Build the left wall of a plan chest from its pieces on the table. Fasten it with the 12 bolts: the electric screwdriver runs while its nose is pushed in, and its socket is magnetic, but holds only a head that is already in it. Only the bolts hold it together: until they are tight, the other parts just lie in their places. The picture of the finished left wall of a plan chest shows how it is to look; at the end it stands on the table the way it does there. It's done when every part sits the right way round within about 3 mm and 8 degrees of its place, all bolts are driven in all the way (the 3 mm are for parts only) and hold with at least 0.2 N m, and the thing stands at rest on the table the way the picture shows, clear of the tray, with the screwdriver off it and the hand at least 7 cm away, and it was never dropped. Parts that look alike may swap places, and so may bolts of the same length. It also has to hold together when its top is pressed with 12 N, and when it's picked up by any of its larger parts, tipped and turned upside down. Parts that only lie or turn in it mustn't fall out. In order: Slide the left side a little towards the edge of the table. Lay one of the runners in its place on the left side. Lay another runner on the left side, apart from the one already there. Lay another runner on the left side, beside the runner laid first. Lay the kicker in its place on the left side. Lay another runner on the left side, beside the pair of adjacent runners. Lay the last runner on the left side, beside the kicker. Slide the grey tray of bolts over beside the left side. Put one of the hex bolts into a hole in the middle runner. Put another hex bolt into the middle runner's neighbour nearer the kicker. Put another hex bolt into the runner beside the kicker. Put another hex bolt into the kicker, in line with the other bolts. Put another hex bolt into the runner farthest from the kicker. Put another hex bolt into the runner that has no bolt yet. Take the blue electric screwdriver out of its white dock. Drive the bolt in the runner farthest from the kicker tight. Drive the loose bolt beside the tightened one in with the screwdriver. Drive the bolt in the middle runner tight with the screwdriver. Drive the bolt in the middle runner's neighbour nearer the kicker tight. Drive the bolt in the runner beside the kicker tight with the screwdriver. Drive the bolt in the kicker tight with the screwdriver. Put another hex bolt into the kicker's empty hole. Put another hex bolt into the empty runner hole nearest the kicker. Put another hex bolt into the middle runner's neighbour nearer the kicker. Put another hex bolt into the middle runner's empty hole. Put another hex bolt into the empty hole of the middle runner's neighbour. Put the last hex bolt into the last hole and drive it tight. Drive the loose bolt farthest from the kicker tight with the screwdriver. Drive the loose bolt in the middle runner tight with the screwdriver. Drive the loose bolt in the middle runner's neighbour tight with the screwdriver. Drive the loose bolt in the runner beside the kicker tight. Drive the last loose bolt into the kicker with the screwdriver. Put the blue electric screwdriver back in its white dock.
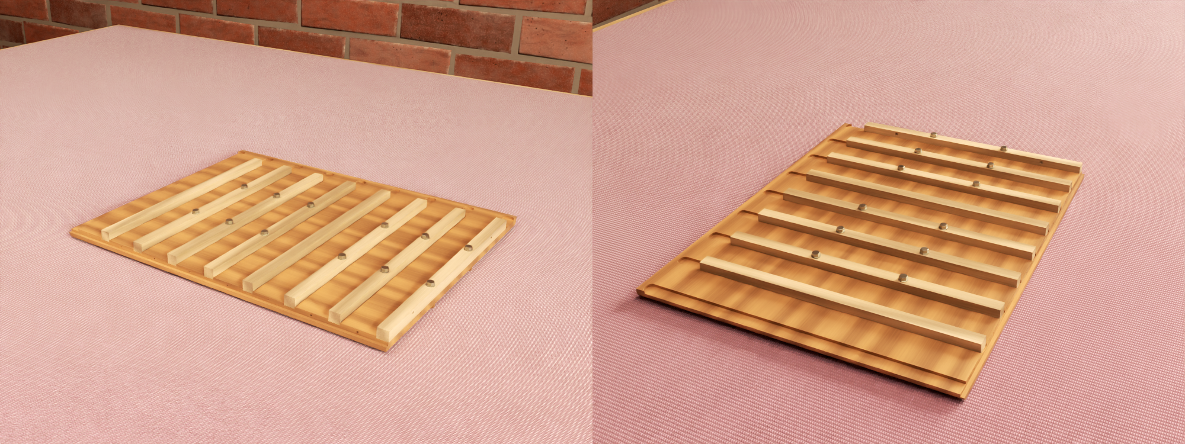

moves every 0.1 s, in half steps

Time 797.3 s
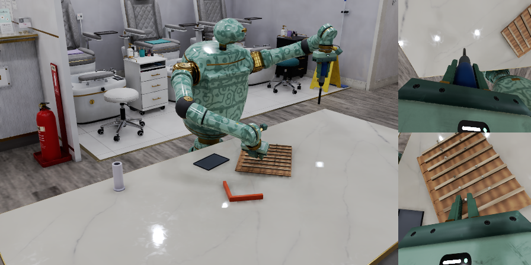C522 R569686650531575559588501452013e487626643 L656619736499600499405499470034e652591804

R541466530498506499500
R558466543497512497497
R567474553497522497507
R572486556497530495500
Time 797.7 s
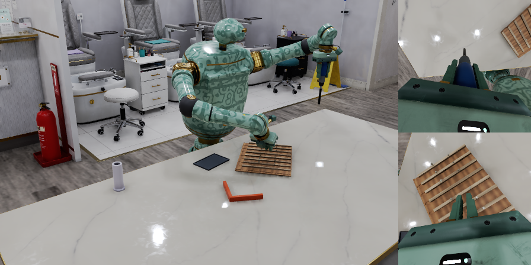C522 R582680659539576553581499441010e491625643 L656619736499600499405499470034e652591804

R576494558498534493500e522508503
R583496557500536492500
R584496554501536490500 L491506495500502500500
R582498551502536488503 L481520488500504500500e501500496
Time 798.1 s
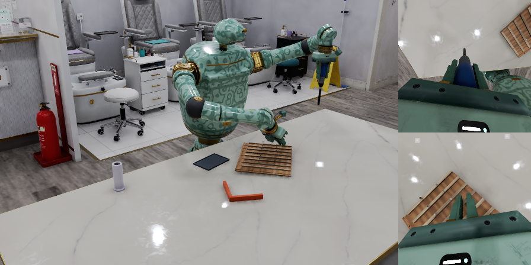C522 R600680671555573540563495422013e498627645 L655621736499600499404499471034e653592804

R579498548504538487500 L467536479500508500500
R579496550505536485494 L457548472498512499500
R579500554507534483500 L449558467498514499500
R581498555509534484489 L447556469498514499500
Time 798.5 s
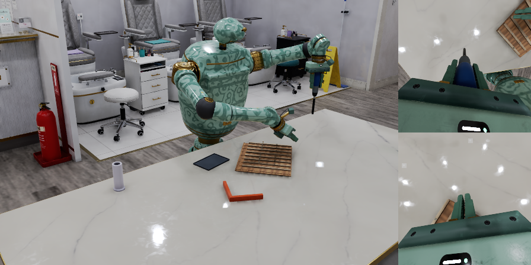C522 R618680682571565527540494409000e509630649 L646632729500600499402500480034e654595800

R579494554510532482500 L451548476499512502500
R577490556510530482500 L459542483499510502500
R567492548509528484500 L470532488
R556494536509524486500 L480520491498504499500
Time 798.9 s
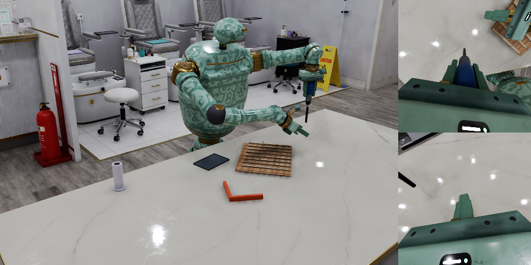C522 R634678693583554515520498402000e520640659 L638641726499600499401499485034e655599796

R538498525506516487500 L487508496
R522500515503510490500
R510500507501506496500
L499498502
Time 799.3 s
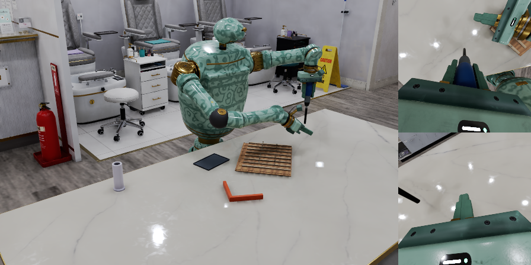C522 R638678697586550511513499401000e523647666 L637642725499600498401499486034e655599795

R500500500
hold
hold
hold
B497498493
